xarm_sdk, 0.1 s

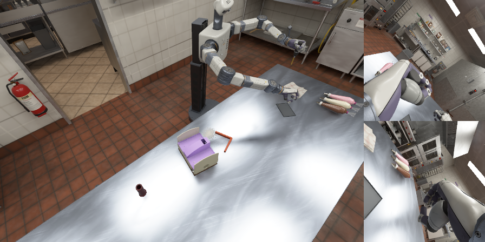R 770 -241 182, 64 -11 -76, 61 68 42, 3, tips 18 34 106, 18 60 108, 7 43 74, -10 40 66, -21 39 59. L 686 139 381, 30 -95 3, -95 -30 -5, 0, tips 18 -32 122, 22 -41 122, 5 -34 118, -10 -39 74, -22 -38 72. Base. Camera 629 -1411 1075, -39 54 -75, 85 52 -7
right.set_servo_cartesian([769.6, -241.3, 182.2, 151.1, 30.0, 122.7])
right.set_gripper_position(29)
right.move_thumb(17.6, 33.6, 106.5)
right.move_index(18.4, 60.2, 108.1)
right.move_middle(6.5, 43.4, 73.9)
right.move_ring(-10.1, 40.1, 65.7)
right.move_little(-21.1, 38.9, 59.5)
left.set_servo_cartesian([685.6, 139.2, 380.5, -60.4, -86.9, 167.8])
left.set_gripper_position(0)
left.move_thumb(18.2, -32.2, 122.3)
left.move_index(21.6, -41.2, 122.3)
left.move_middle(4.7, -33.8, 117.5)
left.move_ring(-9.8, -39.0, 73.8)
left.move_little(-22.0, -37.5, 72.1)
base.move(0.0, 0.0, 0.0)

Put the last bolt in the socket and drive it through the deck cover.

right.set_servo_cartesian([768.7, -241.8, 183.0, 151.0, 30.0, 122.6])
right.move_thumb(17.6, 33.9, 106.7)
right.move_index(18.4, 60.2, 108.0)
right.move_middle(6.5, 43.6, 73.8)
right.move_ring(-10.1, 40.3, 65.3)
right.move_little(-21.5, 39.0, 59.1)
left.set_servo_cartesian([684.7, 138.7, 381.6, -66.8, -87.0, 174.1])
left.move_thumb(22.0, -49.7, 116.3)
left.move_index(15.6, -25.8, 113.0)
left.move_middle(4.7, -32.8, 117.0)
left.move_ring(-10.0, -39.8, 66.2)
left.move_little(-21.5, -39.5, 59.7)
base.move(3.9, 9.0, 0.0)
